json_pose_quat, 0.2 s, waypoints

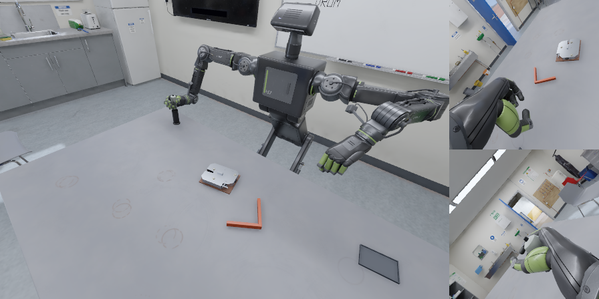R 356 -523 169, 72 68 12, 67 -73 15, 8, tips 30 30 124, 21 55 119, 5 51 108, -10 37 93, -22 32 76. L 399 377 248, -1 -2 -100, -87 50 0, 11, tips 18 -29 107, 18 -65 108, 6 -43 74, -10 -41 66, -21 -39 60. Base. Camera 993 423 714, -60 -50 -63, -65 76 2
{"right": {"position": [0.356, -0.523, 0.169], "rotation": [0.223, -0.596, -0.293, -0.713], "gripper": 0.008, "thumb": [0.030, 0.030, 0.124], "index": [0.021, 0.055, 0.119], "middle": [0.005, 0.051, 0.108], "ring": [-0.010, 0.037, 0.093], "little": [-0.022, 0.032, 0.076]}, "left": {"position": [0.399, 0.377, 0.248], "rotation": [0.009, 0.501, -0.865, 0.004], "gripper": 0.011, "thumb": [0.018, -0.029, 0.107], "index": [0.018, -0.065, 0.108], "middle": [0.006, -0.043, 0.074], "ring": [-0.010, -0.041, 0.066], "little": [-0.021, -0.039, 0.060]}, "base": [0.000, 0.000, 0.000]}

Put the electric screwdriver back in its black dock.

{"right": {"position": [0.356, -0.522, 0.169], "rotation": [0.223, -0.595, -0.291, -0.715], "gripper": 0.093, "thumb": [0.016, -0.010, 0.124], "index": [0.020, 0.100, 0.126], "middle": [0.004, 0.103, 0.126], "ring": [-0.012, 0.104, 0.122], "little": [-0.028, 0.099, 0.105]}, "left": {"position": [0.400, 0.377, 0.248], "rotation": [0.010, 0.501, -0.866, 0.004], "thumb": [0.017, -0.029, 0.107]}}
